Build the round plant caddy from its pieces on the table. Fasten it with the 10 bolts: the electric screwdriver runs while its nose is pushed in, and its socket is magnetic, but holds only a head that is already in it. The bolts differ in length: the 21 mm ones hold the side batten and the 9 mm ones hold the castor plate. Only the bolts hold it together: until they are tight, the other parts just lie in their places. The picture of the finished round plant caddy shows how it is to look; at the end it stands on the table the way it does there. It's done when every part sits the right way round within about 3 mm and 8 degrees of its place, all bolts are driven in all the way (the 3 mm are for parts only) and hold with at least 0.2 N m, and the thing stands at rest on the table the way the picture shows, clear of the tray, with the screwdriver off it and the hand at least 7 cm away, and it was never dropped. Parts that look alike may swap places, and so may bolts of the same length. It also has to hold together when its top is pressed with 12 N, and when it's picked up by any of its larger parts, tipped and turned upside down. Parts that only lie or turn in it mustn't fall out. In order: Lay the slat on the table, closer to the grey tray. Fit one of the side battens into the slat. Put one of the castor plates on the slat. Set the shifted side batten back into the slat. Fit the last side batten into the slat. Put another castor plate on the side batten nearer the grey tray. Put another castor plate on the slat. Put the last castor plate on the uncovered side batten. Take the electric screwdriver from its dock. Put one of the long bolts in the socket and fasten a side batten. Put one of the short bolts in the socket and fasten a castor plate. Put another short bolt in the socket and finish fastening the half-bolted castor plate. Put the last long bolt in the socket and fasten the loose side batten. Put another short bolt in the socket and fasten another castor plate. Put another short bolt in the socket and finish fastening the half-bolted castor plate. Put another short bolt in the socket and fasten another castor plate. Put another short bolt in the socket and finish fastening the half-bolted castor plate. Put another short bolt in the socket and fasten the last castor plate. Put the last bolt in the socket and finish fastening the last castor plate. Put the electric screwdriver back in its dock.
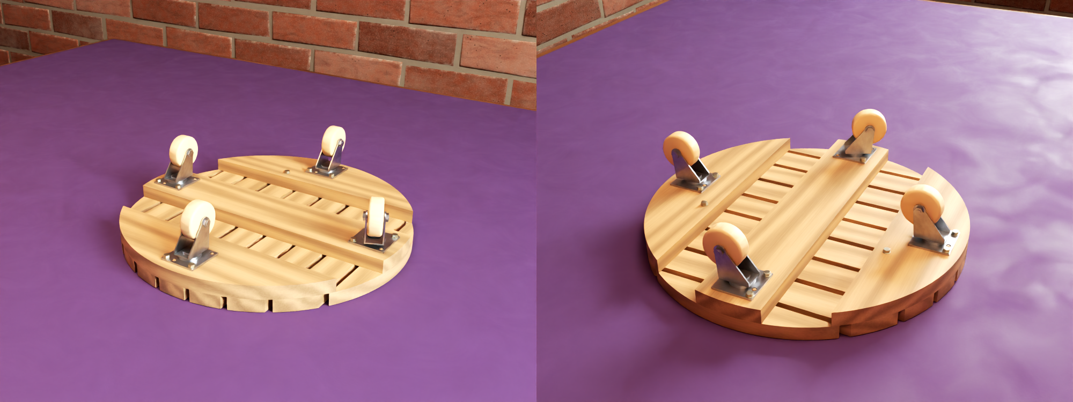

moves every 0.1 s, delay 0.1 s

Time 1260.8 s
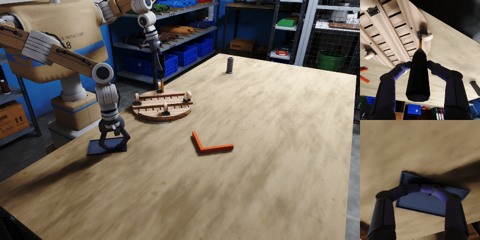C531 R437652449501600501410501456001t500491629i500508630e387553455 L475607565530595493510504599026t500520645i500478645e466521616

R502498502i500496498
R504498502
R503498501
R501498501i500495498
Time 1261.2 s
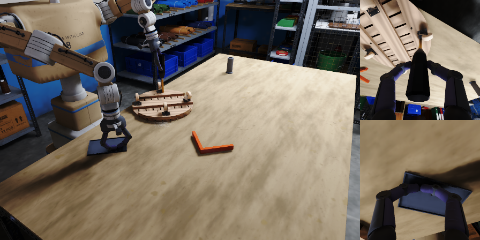C531 R438652450501600501410501455001t500491629i500508630e389553457 L475607565530595493510504599026t500520645i500478645e466521616

R500499501
hold
hold
hold
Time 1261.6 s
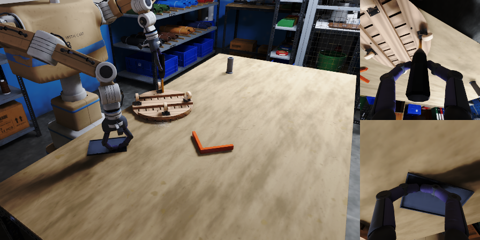C531 R439652450501600501410501456001t500491630i500508630e389554458 L475607565530595493510504599026t500520645i500478645e466521616

hold
Rt500502499i500497498
Rt500501500i500499500
Rt500498500i500502500
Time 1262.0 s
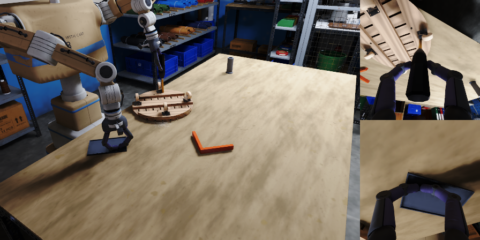C531 R439652450501600501410501456001t500491630i500508630e389554458 L475607565530595493510504599026t500520645i500478645e466521616

Rt500496500i500504500
Rt500494500i500507500
Rt500496500
hold
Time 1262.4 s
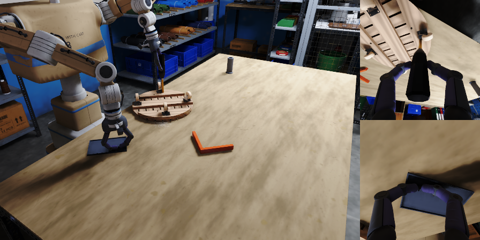C531 R439652450501600501410501456008t500487630i500512631e389554458 L475607565530595493510504599026t500520645i500478645e466521616

Ri500501500
hold
hold
hold
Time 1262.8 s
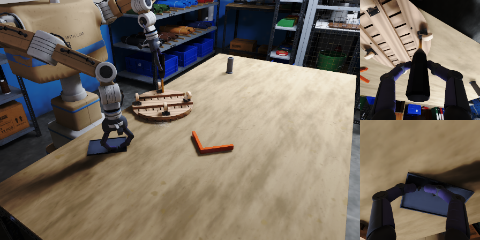C531 R439652450501600501410501456014t500485630i500515631e389554458 L475607565530595493510504599026t500520645i500478645e466521616

hold
hold
hold
hold
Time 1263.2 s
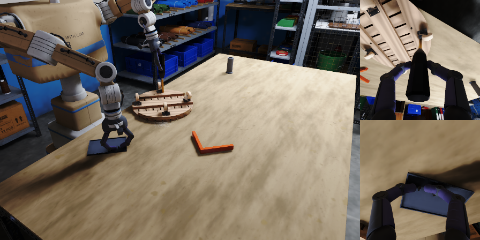C531 R439652450501600501410501456014t500485630i500515631e389554458 L475607565530595493510504599026t500520645i500478645e466521616

hold
R498498501
R498497500
R498495500499501500500t500501500i500499500e501503501
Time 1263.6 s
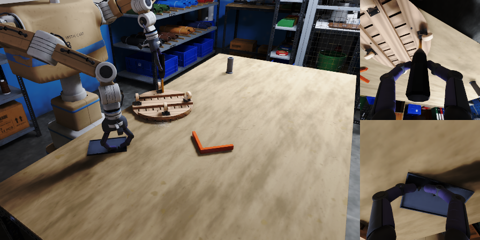C531 R439652450501600501410501455014t500485630i500515631e389554458 L475607565530595493510504599026t500520645i500478645e466521616

R498493501499503500500
R497491502499505499500i500498499 L499501501
R498489502497507499500t500503499i500495498
R498490502496509499500
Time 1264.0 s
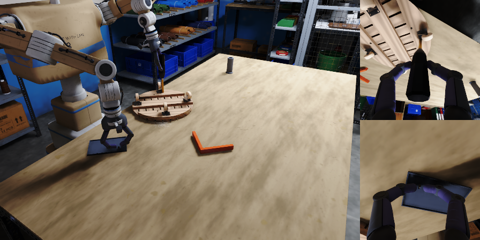C531 R439649450501600499409501459012t500486630i500514631e388553456 L475607565530595493510504599026t500520645i500478645e466521616

R498492503495512499500t500503499i500496498
R498494503494514498500t500502499i500497499
R498497503494515499500t500499501i500502502 L499502500
R498499502494513499500
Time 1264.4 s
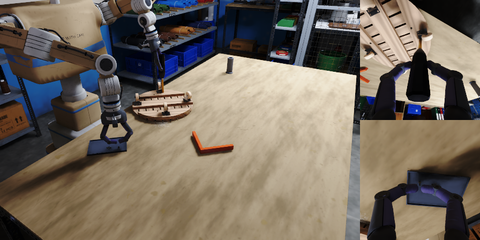C531 R439646451503600491403501476004t500489629i500509628e388551455 L475607565530595493510504599026t500520645i500478645e466521616

R498500502495511499500
R498500502496508500500
R498500501497505500500
R498500501498503500500
